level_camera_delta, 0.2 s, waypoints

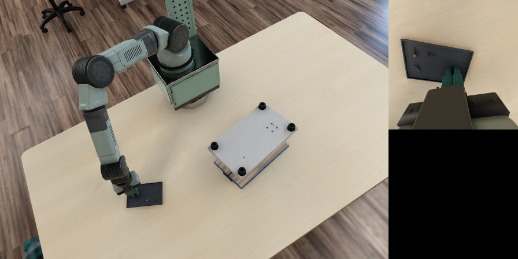R -389 1064 423, 0 100 0, -91 0 -41, 6. Camera 1084, -11 83 55, 99 13 0

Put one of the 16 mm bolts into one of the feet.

R529430498492500493494
